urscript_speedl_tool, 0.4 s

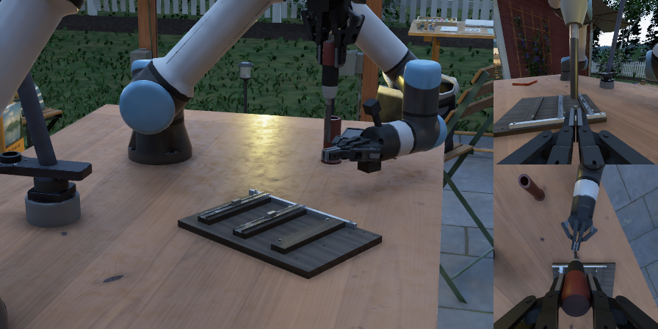R 160 264 1484, 2 100 1, 72 0 -69, 31. L 174 467 1497, -81 0 -58, -58 0 81, 2. Camera 1324, 0 31 95, 100 0 0

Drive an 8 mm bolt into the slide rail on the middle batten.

speedl(in_tool([-0.003, -0.002, 0.008, 0.00, 0.00, 0.00]), a=5) # right
rq_move(225) # right
speedl(in_tool([0.000, 0.000, 0.000, 0.00, 0.00, 0.00]), a=5) # left
rq_move(255) # left
